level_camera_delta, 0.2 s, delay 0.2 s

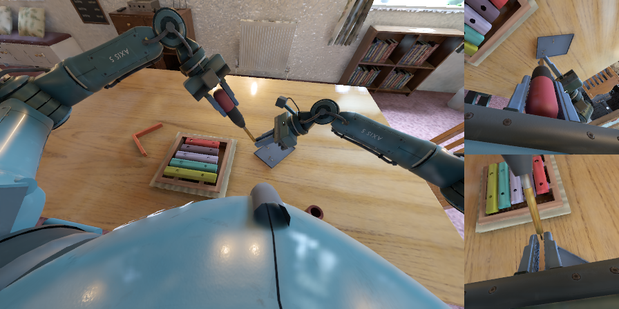R 93 398 355, -71 70 12, 17 0 98, 10. L -10 270 374, 57 82 -11, 74 -45 50, 35. Base. Camera 496, 0 80 60, 100 0 0

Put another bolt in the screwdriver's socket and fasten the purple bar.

R521500496500500500501 L452489503513517515465
